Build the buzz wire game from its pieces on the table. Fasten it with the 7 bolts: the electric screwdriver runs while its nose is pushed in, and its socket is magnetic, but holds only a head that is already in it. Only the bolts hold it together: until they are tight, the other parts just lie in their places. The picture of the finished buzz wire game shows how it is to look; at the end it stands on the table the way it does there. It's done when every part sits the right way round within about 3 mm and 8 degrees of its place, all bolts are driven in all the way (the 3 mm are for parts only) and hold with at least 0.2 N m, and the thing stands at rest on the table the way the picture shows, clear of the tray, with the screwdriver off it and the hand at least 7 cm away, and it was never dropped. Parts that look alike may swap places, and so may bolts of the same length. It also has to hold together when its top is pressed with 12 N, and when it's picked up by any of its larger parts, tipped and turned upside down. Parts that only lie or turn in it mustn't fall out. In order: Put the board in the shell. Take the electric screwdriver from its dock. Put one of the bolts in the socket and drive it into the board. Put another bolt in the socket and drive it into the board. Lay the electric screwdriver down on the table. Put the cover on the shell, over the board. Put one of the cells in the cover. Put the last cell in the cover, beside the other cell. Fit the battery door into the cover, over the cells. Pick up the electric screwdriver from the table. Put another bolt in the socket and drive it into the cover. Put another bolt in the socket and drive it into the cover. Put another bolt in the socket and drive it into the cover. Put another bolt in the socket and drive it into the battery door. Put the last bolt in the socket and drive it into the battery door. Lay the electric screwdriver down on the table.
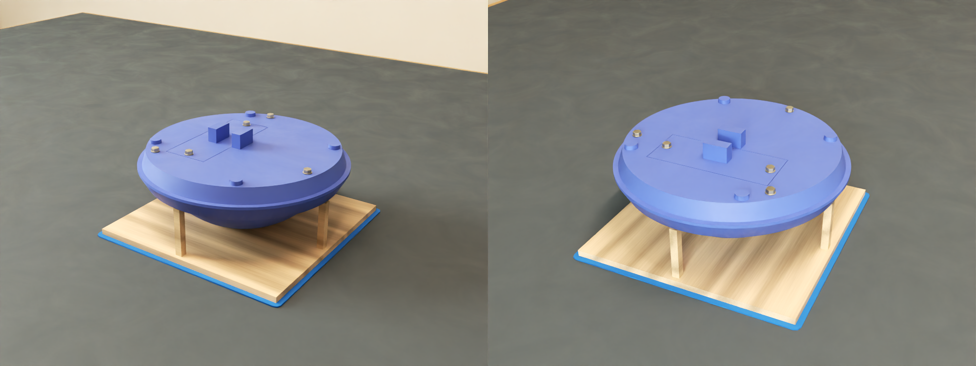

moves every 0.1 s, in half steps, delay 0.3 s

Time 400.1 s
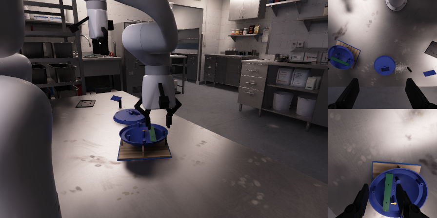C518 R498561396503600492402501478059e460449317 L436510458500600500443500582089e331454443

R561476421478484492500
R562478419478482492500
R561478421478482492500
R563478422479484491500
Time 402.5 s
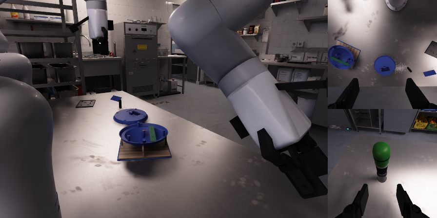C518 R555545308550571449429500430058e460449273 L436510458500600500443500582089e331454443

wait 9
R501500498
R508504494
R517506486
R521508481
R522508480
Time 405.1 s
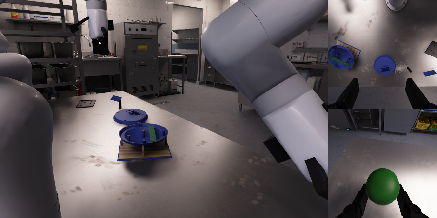C518 R566550298550571450429500430058e463448279 L436510458500600500443500582089e331454443

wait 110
R500500500500500500460
R500500500500500500460
R500500500500500500460
R500500500500500500460
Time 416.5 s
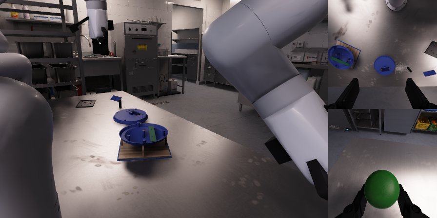C518 R566550297550571450429500430058e463448279 L436510458500600500443500582089e331454443

R500500500500500500460
hold
hold
hold
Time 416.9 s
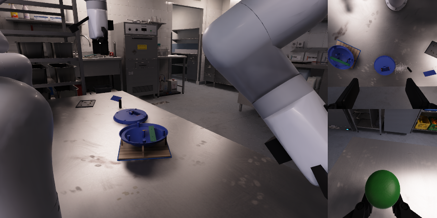C518 R566550297550571450429500430033e463448279 L436510458500600500443500582089e331454443

L500500500500500500460
R500492500 L498504506500496500460
R500480500 L497508513500488500460
R500456500 L492518525500474500460
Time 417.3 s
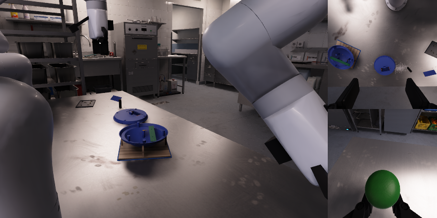C518 R566550297550571450429500430033e463448279 L436510458500600500443500582089e331454443

R500434503 L486528538500462500460
R503422503 L480538549500452500460
R504416501 L478542555501444498460
R502424501e486514467 L476544553501442498463
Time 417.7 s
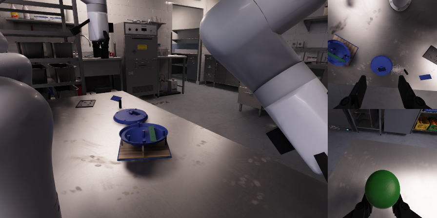C518 R566544297550571450429500429033e461449275 L435512461499600500433499574060e330454442

R502432501 L474544554501442498500
R502446501 L471544554500440500500
R502464501 L469540550500442500500
R501482498 L469540547503442500500
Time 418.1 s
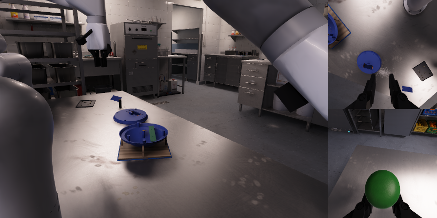C518 R566528297550571450429500429033e456452266 L430522473500600501408500540024e330454437

L469542547503442500500
L466542547503442500500
L462542546501442498500
R499498502 L460544542500442500500
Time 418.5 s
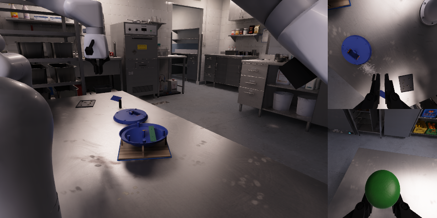C518 R566521297550571450429500430033e454453264 L423531484499600501400499495009e331453432

L458544541500442500500
L458544538502442501500
L460542539503442500500
L455546541502442501500
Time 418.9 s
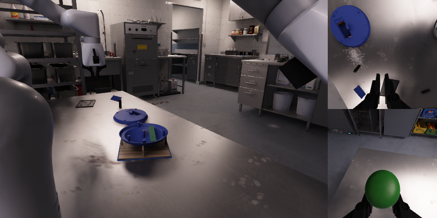C518 R566521297550571450429500430033e454453264 L414542495499600500415499447009e336451428

L456544544502442501500
L460542542503442500500
L460544542501440498500
L461546543500442500500
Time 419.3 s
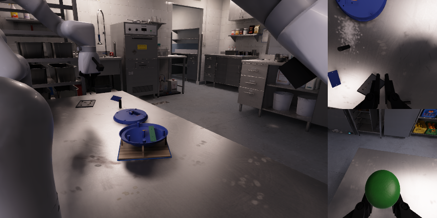C518 R566521297550571450429500430033e454453264 L404551504498600501446499416009e343449429

L463542547502442501500
L463542547502440501500
L463540547502440501500
L464540546503444500500
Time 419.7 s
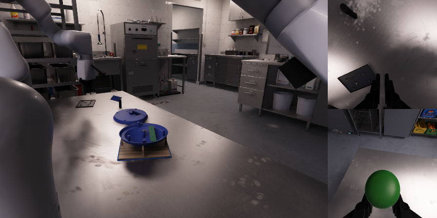C518 R566521297550571450429500430033e454453264 L397560513498600500482499402009e350447432

L467542546503446500500
L471542541500452500500
L479536535500462500500
L486530523503476500500
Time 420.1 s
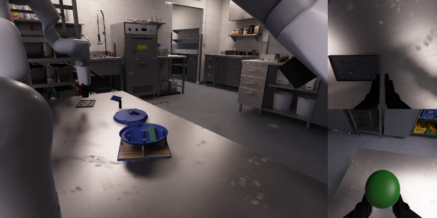C518 R566521297550571450429500430033e454453264 L389569523497600499526500403009e362446441

L494528510503488500500
L500520500
L501508498500500500500
hold
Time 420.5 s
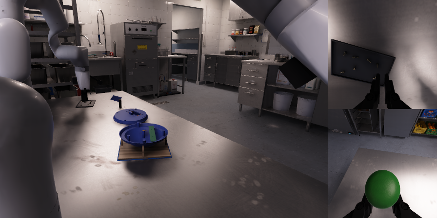C518 R566521297550571450429500430033e454453264 L385576529498600499550500413009e373448450

hold
hold
hold
hold
hold
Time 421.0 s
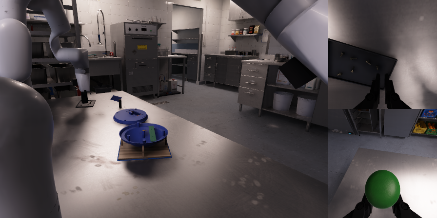C518 R566521297550571450429500430033e454453264 L385578529498600499550500414009e375449452

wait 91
L499502504500502500500
L496506507500504500500
L496506507500504500500
L496506507500504500500
L498506509500504500500
L496506507500504500500
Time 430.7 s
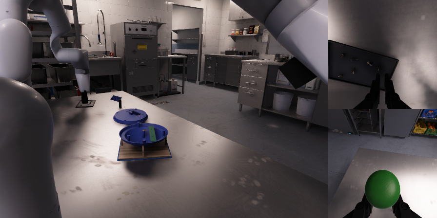C518 R566521297550571450429500430033e454453264 L384579530497600499549500413009e376450453

L498506506500504500500
L497510503500502500500
L499510502
L499508502
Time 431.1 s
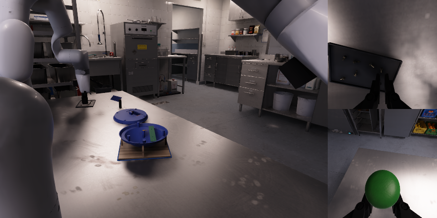C518 R566521297550571450429500430033e454453264 L384580532498600499546500411009e377450454

L500506500
hold
L500504500
hold
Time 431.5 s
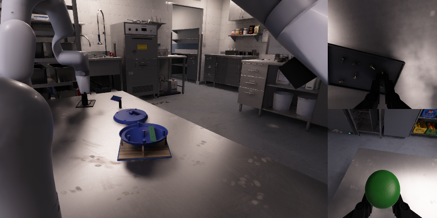C518 R566521297550571450429500430033e454453264 L383582532498600499545500411009e379451456

L502502501
L502502501
hold
L500500500
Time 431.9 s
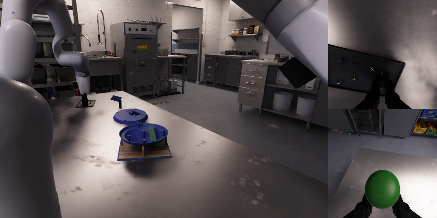C518 R566521297550571450429500430033e454453264 L383583532498600499545500411009e379452457

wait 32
L500502500
hold
hold
L498502499500500500495
L498502499500500500495
L498502499500500500495
hold
L500502500500500500494
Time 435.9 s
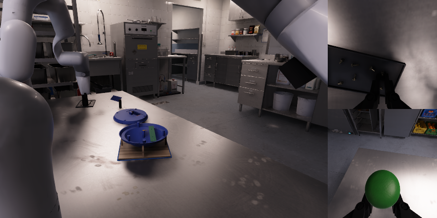C518 R566521297550571450429500430033e454453264 L384583532498600499545500411009e379452457

hold
hold
hold
hold
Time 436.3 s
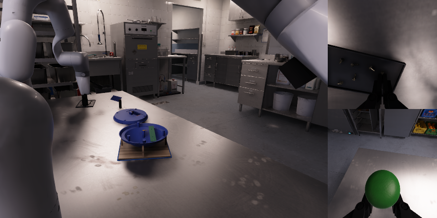C518 R566521297550571450429500430033e454453264 L383583532498600499545500411002e379452457

hold
hold
hold
hold
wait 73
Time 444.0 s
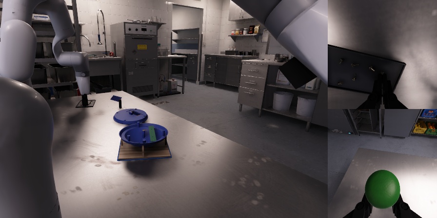C518 R566521297550571450429500430033e454453264 L383583532498600499545500411002e379452457

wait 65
R499498502
R493498512502500501500 L501490498
R485500527505500504500 L503474500
R472498549509500508500 L510458503501504498500
R460498570511502512500 L523452504502510494500
R451498584514502514500 L546450504506518487500
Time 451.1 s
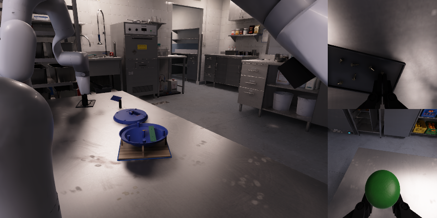C518 R565521298549571450429500430033e454453264 L383583532498600499545500411002e379451456

R445498587516502516500e521494512 L569452505507528480500
R444498586516502516500 L584452505508534475500
R441500586516502516500 L590452505507536470500
R440502585517502517500 L593456492506538468500
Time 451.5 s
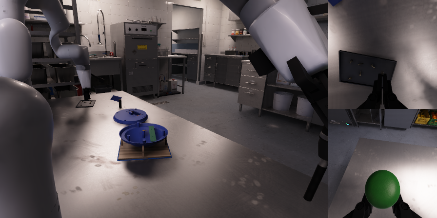C518 R557521312543579456428501430033e456452266 L389573532503600502538500408002e372448450

R437500588517502517500 L594462477503540469500
R435500584516502516500e516496516 L590472458500540469500
R432500581517502514500 L585480445498538467500
R431500580516502516500 L579490436497536469500
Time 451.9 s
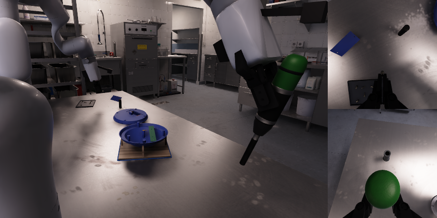C518 R542522333531589467427501432033e460450270 L411561532527596502508500400002e369447445

R427500588517502517500 L579496430493536471500
R431502583517502514500 L575502429492534472500
R433504580517502514500 L575500429491534474500
R433502580517502514500e512496520 L573498425488534474500
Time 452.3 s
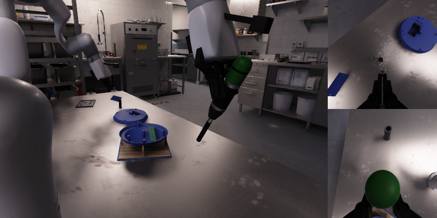C518 R527522352520595478426500432033e463449274 L430558519548587490479500402002e369447444

R432502579518502515500 L571496424488534474500
R432498581518502515500 L571498421485534474500
R434496583518502515500 L567498420484536476500
R435498584517502514500 L554504417481536476500
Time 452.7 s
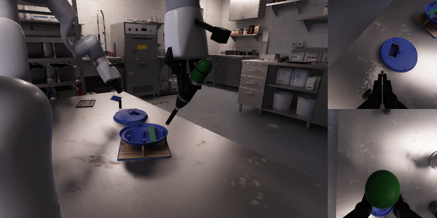C518 R512523369510599490425501434033e464448279 L446557503559575470454500411002e374448446

R435502584517502514500 L542508410478538476500
R433502587518502515500 L525514401475540480500
R436502582518502515500 L508516400474538481500
R443500575518502513500 L490520400474536484500
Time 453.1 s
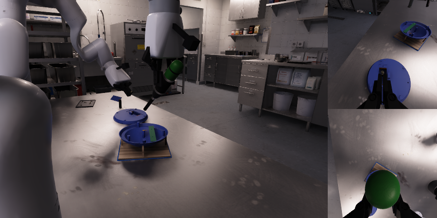C518 R500523384500600501424500435033e465447284 L459557488560561449435500424002e381450449

R452498561515502510500 L477522400476534485500
R466496544511502509500 L473522407476532488500
R477496530508500506500 L474524413478530492500e544528516
R490496515 L488514430484520494500
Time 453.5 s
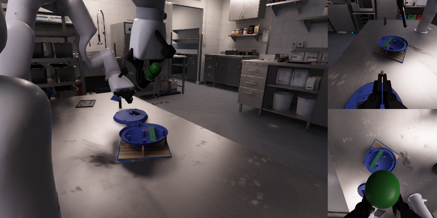C518 R485524402490599513423500436033e463446293 L461560465549541423416500446002e390455455

L499508439490514497500
L504504454
L505504465
L504502485500500500500
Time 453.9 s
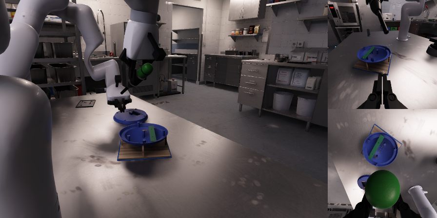C518 R480524409485597518423500436033e463446296 L457564447535525410407500464002e398459458

L502500494
hold
hold
hold
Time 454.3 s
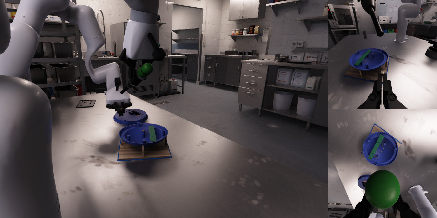C518 R480524409485597519423501436033e463446296 L458565439532523408406500467002e399460457

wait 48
R499496502500498500500 L500500500500502500500
R495496503497492497500 L502500501500508500500
R491494508492482491500 L503500500500520500500
R484494513486468486500 L506502499500532500500
R481492520483458480500 L506502499500540500500
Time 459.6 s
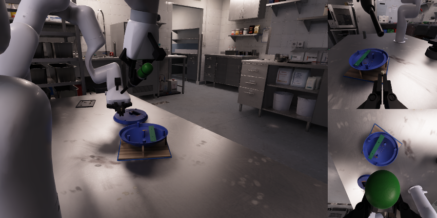C518 R480523409485597518424501435033e463446296 L458565439531523408405499468002e399460457

R478492523481452476500 L504500501500542500500
R477492528483452473500 L504500501500536500500
R480490527487452471500 L504500501499524502500
R478492526489452470500 L502500501499514502500
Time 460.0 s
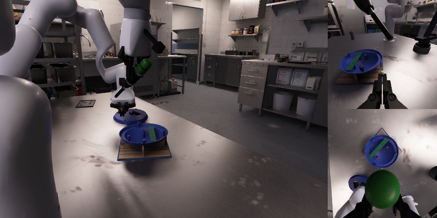C518 R476523413494600505443501418033e460446304 L459565439508524403400500492002e405464459

R477490528492450470500
R478490529494452469500 L501500498
R478488529497452469500
R476490529500450469500
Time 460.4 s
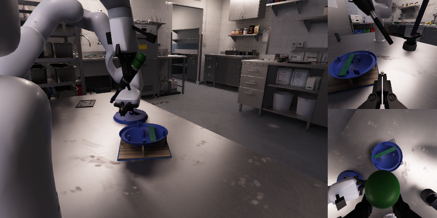C518 R471521419519598497482501402033e455448315 L459565440491523403400499509002e410470461

R476492529504450467500
R478490529508450468500
R476486529510450469500
R476486529512450471500
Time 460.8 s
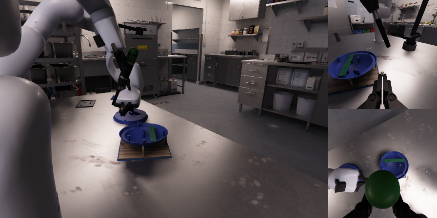C518 R467519425539592505514500401033e453449316 L460565439492523403400499508002e410470461

R476490529513452475500
R481492526515458479500
R482496519513468485500
R485504511510476488500
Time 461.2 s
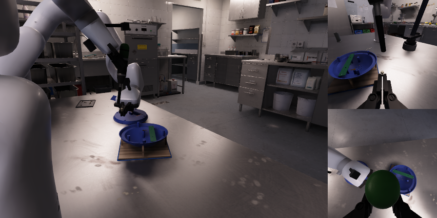C518 R461517432552580529549500413033e452448313 L460565439492523403400499508002e410470461

R493512505507486495500
R497514503
hold
R500500500
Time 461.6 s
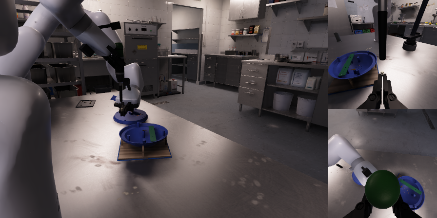C518 R458518435552571547567500426033e454447309 L460565439492523403400499508002e410470461

R501498498501500498500
hold
hold
hold
